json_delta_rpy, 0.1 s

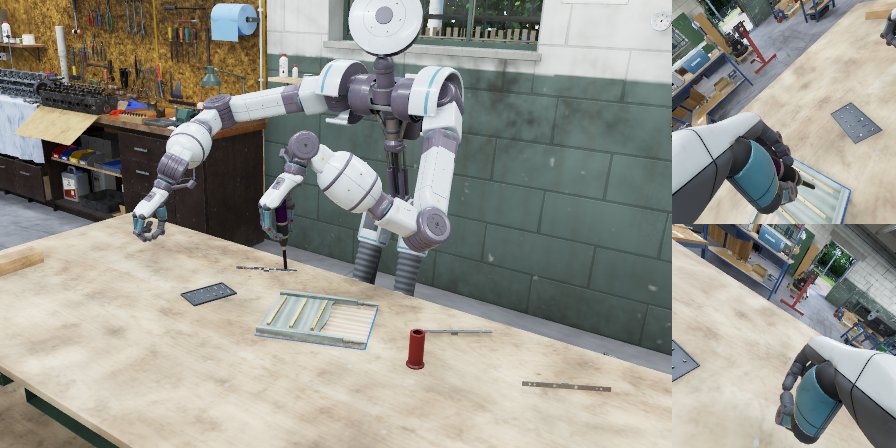R 724 -474 891, 0 -1 -100, 100 -9 0, 0, tips 24 47 132, 27 70 134, 9 54 92. L 653 17 1016, -20 7 -98, -96 20 21, 24, tips 23 -31 153, 35 -75 154, 10 -75 155. Base. Camera 1916 1054 1608, -78 -53 -33, -56 82 3

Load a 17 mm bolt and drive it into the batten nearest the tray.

{"right": {"position": {"x": 5.4, "y": 21.6, "z": -7.7}, "rotation": {"roll": -0.1, "pitch": 0.0, "yaw": 3.9}, "middle": {"middle_x": 0.0, "middle_y": 1.1, "middle_z": 0.6}}, "left": {"position": {"x": 11.9, "y": -15.3, "z": -2.0}, "rotation": {"roll": 0.4, "pitch": 1.9, "yaw": 0.0}, "grip": 0.08}}
